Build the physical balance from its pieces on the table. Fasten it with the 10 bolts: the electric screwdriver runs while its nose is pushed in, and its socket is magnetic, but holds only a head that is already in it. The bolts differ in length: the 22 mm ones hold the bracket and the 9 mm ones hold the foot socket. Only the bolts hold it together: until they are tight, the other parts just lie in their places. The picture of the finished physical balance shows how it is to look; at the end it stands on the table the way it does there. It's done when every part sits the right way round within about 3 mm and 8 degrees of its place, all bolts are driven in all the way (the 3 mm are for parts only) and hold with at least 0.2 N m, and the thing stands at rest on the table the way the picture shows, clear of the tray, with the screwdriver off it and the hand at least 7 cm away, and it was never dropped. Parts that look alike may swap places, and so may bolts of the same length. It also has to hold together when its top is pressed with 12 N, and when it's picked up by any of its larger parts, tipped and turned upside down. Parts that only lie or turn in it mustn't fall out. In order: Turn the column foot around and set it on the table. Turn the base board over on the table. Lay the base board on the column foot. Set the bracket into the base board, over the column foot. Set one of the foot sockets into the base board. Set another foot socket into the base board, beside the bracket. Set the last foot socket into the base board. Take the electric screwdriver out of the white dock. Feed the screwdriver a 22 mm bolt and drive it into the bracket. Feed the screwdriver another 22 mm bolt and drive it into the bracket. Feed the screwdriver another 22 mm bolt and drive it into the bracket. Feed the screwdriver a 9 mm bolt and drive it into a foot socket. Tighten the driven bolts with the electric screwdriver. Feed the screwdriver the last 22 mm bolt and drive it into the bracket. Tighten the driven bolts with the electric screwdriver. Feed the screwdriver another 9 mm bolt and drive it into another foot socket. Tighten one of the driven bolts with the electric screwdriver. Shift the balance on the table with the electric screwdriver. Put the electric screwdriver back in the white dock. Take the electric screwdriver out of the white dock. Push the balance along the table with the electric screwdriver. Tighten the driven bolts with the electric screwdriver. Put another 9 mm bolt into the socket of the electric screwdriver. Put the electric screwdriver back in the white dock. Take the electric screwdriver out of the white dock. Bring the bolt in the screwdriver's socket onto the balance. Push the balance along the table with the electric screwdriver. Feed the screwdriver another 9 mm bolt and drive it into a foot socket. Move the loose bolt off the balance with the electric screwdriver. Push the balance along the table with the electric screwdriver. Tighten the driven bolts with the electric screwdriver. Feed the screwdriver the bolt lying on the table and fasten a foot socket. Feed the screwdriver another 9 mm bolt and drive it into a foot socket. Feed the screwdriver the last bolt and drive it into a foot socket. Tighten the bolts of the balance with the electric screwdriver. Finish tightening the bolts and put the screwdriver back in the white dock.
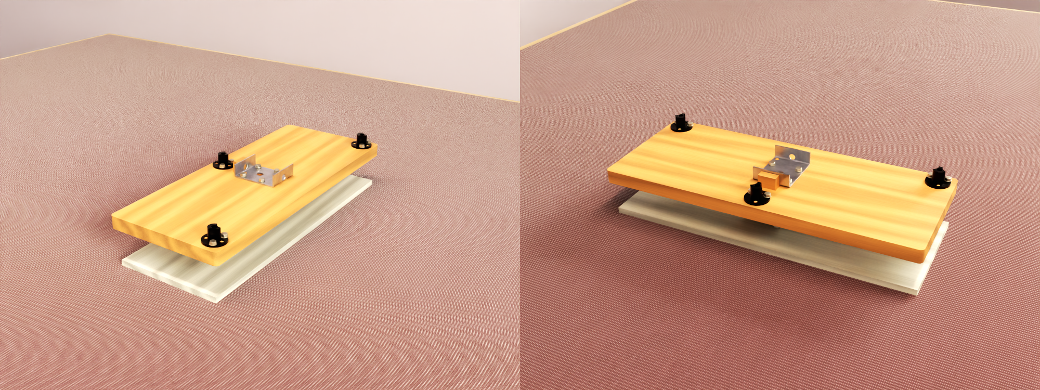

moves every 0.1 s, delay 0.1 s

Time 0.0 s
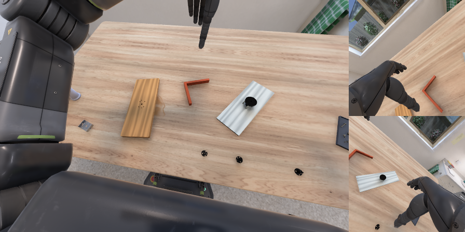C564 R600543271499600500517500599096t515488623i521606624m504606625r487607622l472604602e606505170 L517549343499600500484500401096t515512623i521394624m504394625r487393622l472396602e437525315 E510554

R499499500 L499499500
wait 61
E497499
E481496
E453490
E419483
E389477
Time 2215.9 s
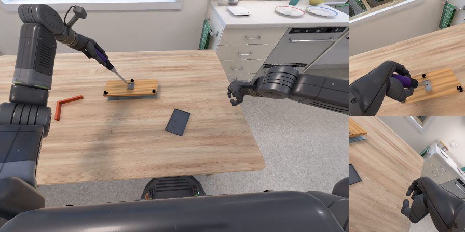C557 R566601336499600500494500600002t518534607i518560608m507543574r490540566l479539560e631541265 L420581378533594492522484404023t516472624i524433625m506434624r490457556l478458551e397570290 E497553

L545493490502506509500
L549493490502507510500
L549494489502507510500e515497510
L548494488501506510500
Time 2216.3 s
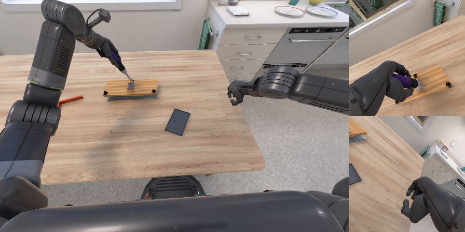C557 R566601336499600500494500600002t518534607i518560608m507543574r490540566l479539560e631541265 L436579375521597492516488402023t516472624i524433625m506434624r490457556l478458551e401571292 E497553

L548494487502507510500
L547496487501507510500
L543498488501506509500
L538499490501505508500
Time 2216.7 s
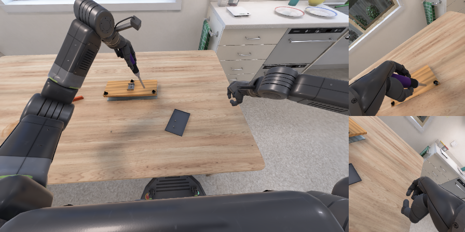C557 R566602336499600500494500600002t518534607i518560608m507543574r490540566l479539560e631541266 L454579370506600493509492401023t516472624i524433625m506434624r490457556l478458551e408570297 E497553

L529501492501504506500
L519501494501503504500
L509501496
L502501497
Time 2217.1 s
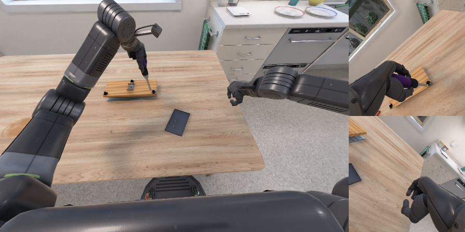C557 R565602336499600500494500600002t518534607i518560608m507543574r490540566l479539560e631541266 L465580368498600494504494400023t516472624i524433625m506434624r490457556l478458551e415569301 E497553

hold
L499499499
hold
hold
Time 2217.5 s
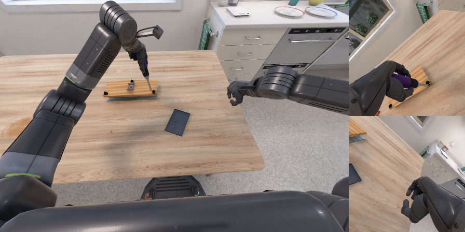C557 R565602336499600500494500600002t518534607i518560608m507543574r490540566l479539560e631541266 L465580367498600494504494400023t516472624i524433625m506434624r490457556l478458551e415570300 E497553

hold
hold
hold
hold
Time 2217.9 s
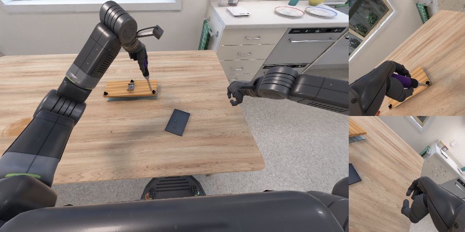C557 R566602336499600500494500600002t518534607i518560608m507543574r490540566l479539560e631541266 L465580367498600494504494400023t516472624i524433625m506434624r490457556l478458551e415570300 E497553

hold
hold
hold
hold
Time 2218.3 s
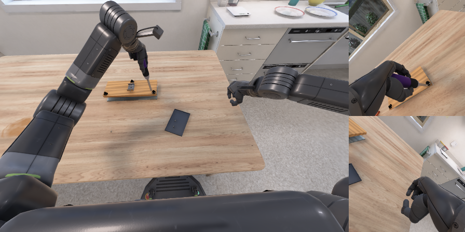C557 R566602336499600500494500600002t518534607i518560608m507543574r490540566l479539560e631541266 L465580367498600494504494400023t516472624i524433625m506434624r490457556l478458551e415570300 E497553

hold
hold
hold
hold
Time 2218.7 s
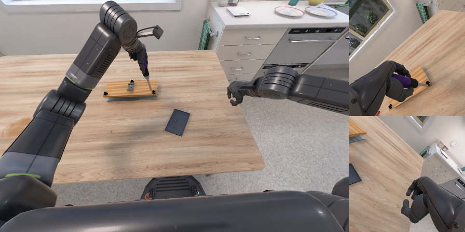C557 R566602336499600500494500600002t518534607i518560608m507543574r490540566l479539560e631541266 L465580367498600494504494400023t516472624i524433625m506434624r490457556l478458551e415570300 E497553

hold
hold
hold
hold
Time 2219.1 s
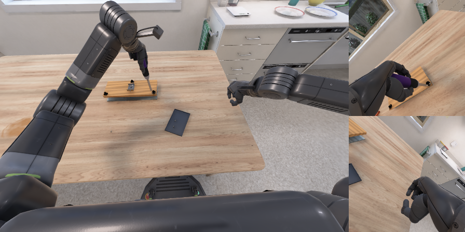C557 R566602336499600500494500600002t518534607i518560608m507543574r490540566l479539560e631541266 L465580367498600494504494400023t516472624i524433625m506434624r490457556l478458551e415570300 E497553

hold
hold
Lt502480494
hold
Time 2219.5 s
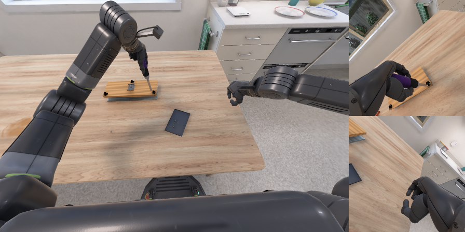C557 R566602336499600500494500600002t518534607i518560608m507543574r490540566l479539560e631541266 L465580367498600494504494400023t516472624i524433625m506434624r490457556l478458551e415570300 E497553

hold
hold
hold
hold
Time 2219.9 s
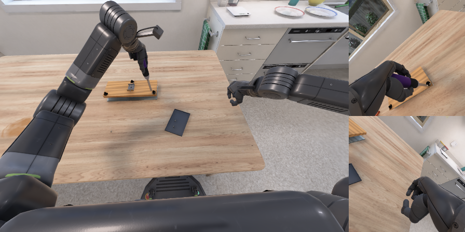C557 R566602336499600500494500600002t518534607i518560608m507543574r490540566l479539560e631541266 L465580367498600494504494400023t516472624i524433625m506434624r490457556l478458551e415570300 E497553

hold
hold
hold
hold
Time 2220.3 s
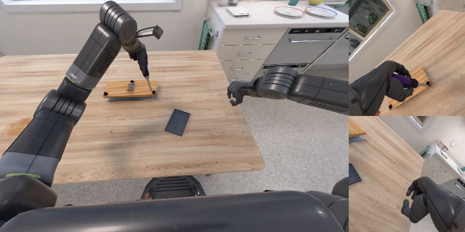C557 R566602336499600500494500600002t518534607i518560608m507543574r490540566l479539560e631541266 L465580367498600494504494400023t516472624i524433625m506434624r490457556l478458551e415570300 E497553

hold
hold
hold
hold
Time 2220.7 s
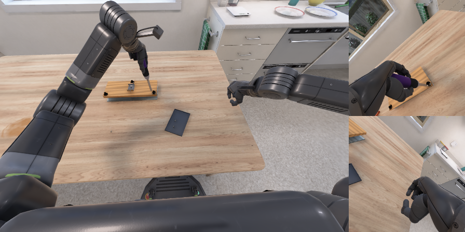C557 R566602336499600500494500600002t518534607i518560608m507543574r490540566l479539560e631541266 L465580367498600494504494400023t516472624i524433625m506434624r490457556l478458551e415570300 E497553

hold
hold
hold
hold
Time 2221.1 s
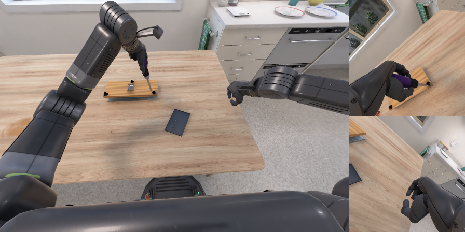C557 R566602336499600500494500600002t518534607i518560608m507543574r490540566l479539560e631541266 L465580367498600494504494400023t516472624i524433625m506434624r490457556l478458551e415570300 E497553

hold
hold
hold
hold
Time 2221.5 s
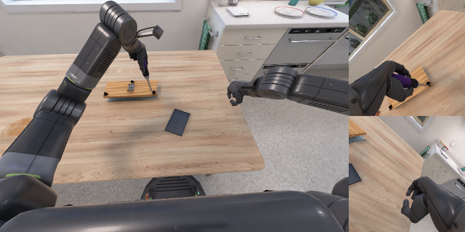C557 R566602336499600500494500600002t518534607i518560608m507543574r490540566l479539560e631541266 L465580367498600494504494400023t516472624i524433625m506434624r490457556l478458551e415570300 E497553

hold
hold
hold
hold
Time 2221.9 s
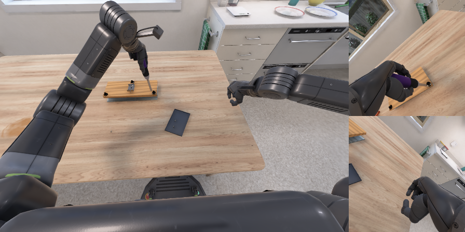C557 R566602336499600500494500600002t518534607i518560608m507543574r490540566l479539560e631541266 L465580367498600494504494400023t516472624i524433625m506434624r490457556l478458551e415570300 E497553

hold
hold
hold
hold
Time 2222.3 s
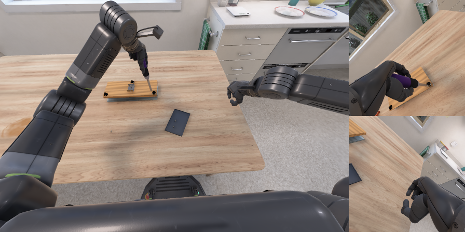C557 R566602336499600500494500600002t518534607i518560608m507543574r490540566l479539560e631541266 L465580367498600494504494400023t516472624i524433625m506434624r490457556l478458551e415570300 E497553

hold
hold
hold
hold
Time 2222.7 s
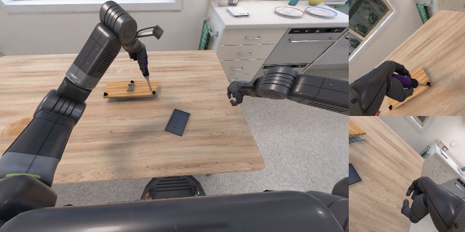C557 R566602336499600500494500600002t518534607i518560608m507543574r490540566l479539560e631541266 L465580367498600494504494400023t516472624i524433625m506434624r490457556l478458551e415570300 E497553

hold
Li498514496
L502498498500501501500
L506497497500501503500
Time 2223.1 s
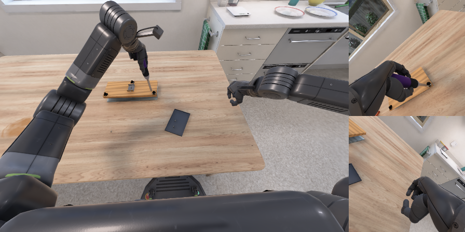C557 R566602336499600500494500600002t518534607i518560608m507543574r490540566l479539560e631541266 L465580367498600494504494400023t516472624i524433625m506434624r490457556l478458551e415570300 E497553

L512497496501502505500i498513496
L517497495501502506500
L519498494500502507500
L518499495500502507500
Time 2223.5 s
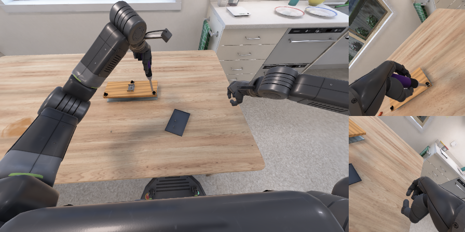C557 R566602336499600500494500600002t518534607i518560608m507543574r490540566l479539560e631541266 L471580366491599495502495400023t516472624i524433625m506434624r490457556l478458551e419569302 E497553

L511501496500501505500
L505501497
L501501498
hold
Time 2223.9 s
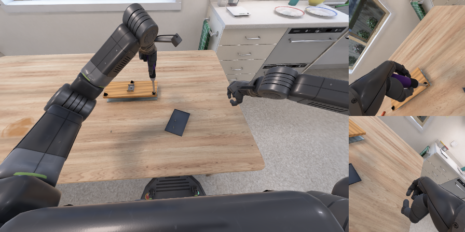C557 R565602336499600500494500600002t518534607i518560608m507543574r490540566l479539560e631541266 L475581365485599495501495400023t516472624i524433625m506434624r490457556l478458551e423568304 E497553

hold
hold
hold
hold
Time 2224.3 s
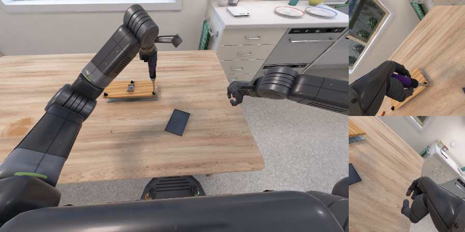C557 R565602336499600500494500600002t518534607i518560608m507543574r490540566l479539560e631541266 L475581365485599495501495400023t516472624i524433625m506434624r490457556l478458551e423568304 E497553

hold
hold
hold
hold
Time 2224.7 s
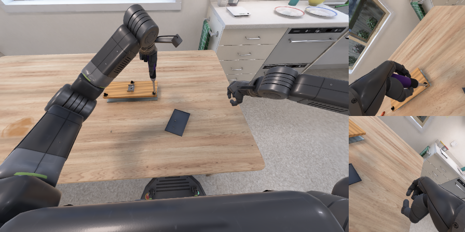C557 R565602336499600500494500600002t518534607i518560608m507543574r490540566l479539560e631541266 L475581365485599495501495400023t516472624i524433625m506434624r490457556l478458551e423568304 E497553

hold
hold
hold
hold
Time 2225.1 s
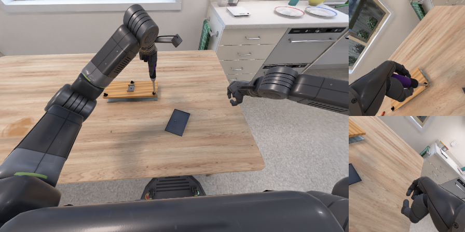C557 R565602336499600500494500600002t518534607i518560608m507543574r490540566l479539560e631541266 L475581365485599495501495400023t516472624i524433625m506434624r490457556l478458551e423568304 E497553

hold
hold
hold
hold
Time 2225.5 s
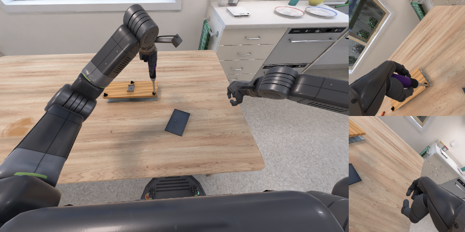C557 R565602336499600500494500600002t518534607i518560608m507543574r490540566l479539560e631541266 L475581365485599495501495400023t516472624i524433625m506434624r490457556l478458551e423568304 E497553

hold
hold
hold
hold
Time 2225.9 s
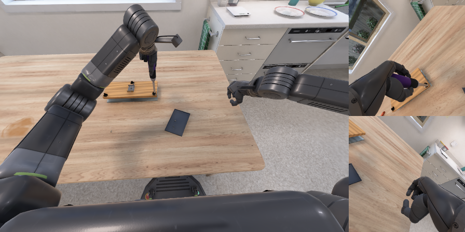C557 R565602336499600500494500600002t518534607i518560608m507543574r490540566l479539560e631541266 L475581365485599495501495400023t516472624i524433625m506434624r490457556l478458551e423568304 E497553

hold
hold
hold
hold
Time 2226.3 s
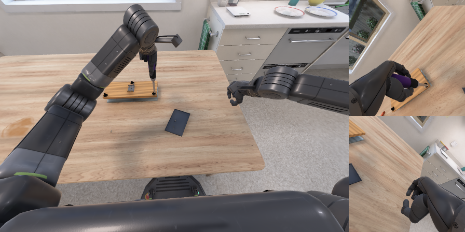C557 R565602336499600500494500600002t518534607i518560608m507543574r490540566l479539560e631541266 L475581365485599495501495400023t516472624i524433625m506434624r490457556l478458551e423568304 E497553

hold
hold
hold
hold
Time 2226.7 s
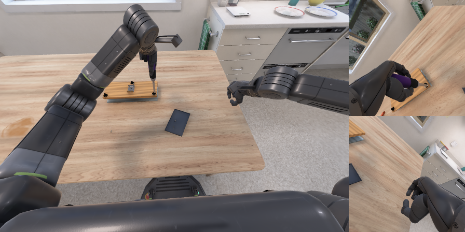C557 R565602336499600500494500600002t518534607i518560608m507543574r490540566l479539560e631541266 L475581365485599495501495400023t516472624i524433625m506434624r490457556l478458551e423568304 E497553

hold
hold
hold
Li498514496
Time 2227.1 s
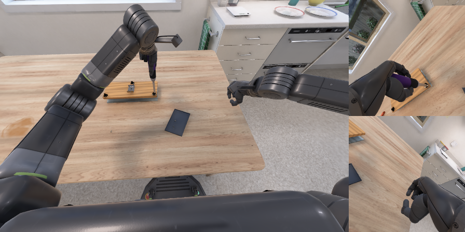C557 R565602336499600500494500600002t518534607i518560608m507543574r490540566l479539560e631541266 L475581365485599495501495400023t516472624i524433625m506434624r490457556l478458551e423568304 E497553

L500499498
L502500497
L502503497t502480494
L500506498
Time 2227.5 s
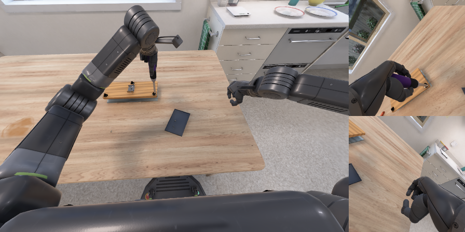C557 R565602336499600500494500600002t518534607i518560608m507543574r490540566l479539560e631541266 L476582365485599495501495400023t516472624i524433625m506435624r490457556l478458551e423568304 E497553

L499506499
L498505499
L498503499
hold
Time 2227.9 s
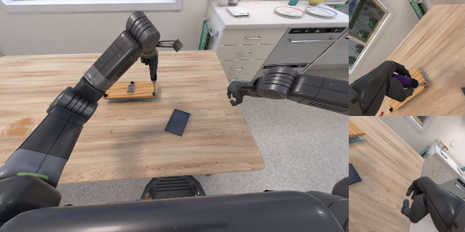C557 R565602336499600500494500600002t518534607i518560608m507543574r490540566l479539560e631541266 L476585365485599495501495400023t516472624i524433625m507435624r490457556l478458551e423570303 E497553

L499500499
hold
hold
hold
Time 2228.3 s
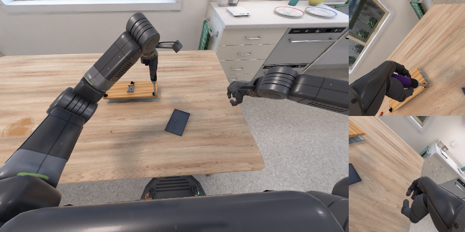C557 R565602336499600500494500600002t518534607i518560608m507543574r490540566l479539560e631541266 L475585365485599495501495400023t516472624i524433625m506435624r490457556l478458551e423570303 E497553

hold
L499500499t503475491i497516494m499511495
L499504498t503473490i497517494m499512495
L500508498t503472490
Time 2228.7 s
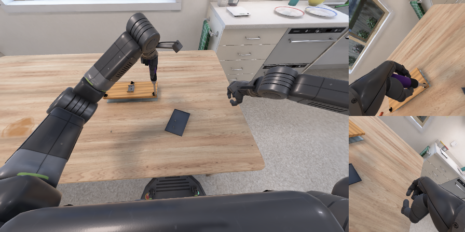C557 R565602336499600500494500600002t518534607i518560608m507543574r490540566l479539560e631541266 L475585365485599495501495400023t515472624i524433625m506435624r490457556l478458551e423570303 E497553

L500510498e498503499
L501509498t504472490i498517494
hold
Lt499472490
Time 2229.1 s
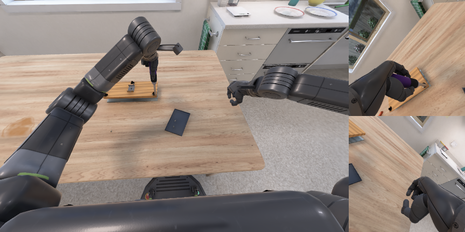C558 R564606335499600500493500600002t518534607i518560608m507543574r490540566l479539560e629546265 L473592363484599495503496400022t519472624i523433625m505437624r490457556l478458551e421575301 E497553

Lt499473490i498518494
hold
hold
L500505498t500475491i498516495m501510496
